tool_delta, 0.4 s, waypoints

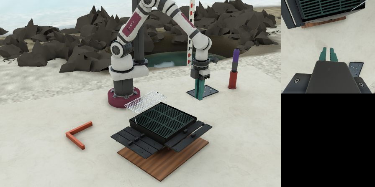R 237 636 1151, 0 100 -1, -48 1 88, 12. Camera 773, -1 47 88, 100 3 0

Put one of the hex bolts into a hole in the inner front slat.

R435552514499499444500
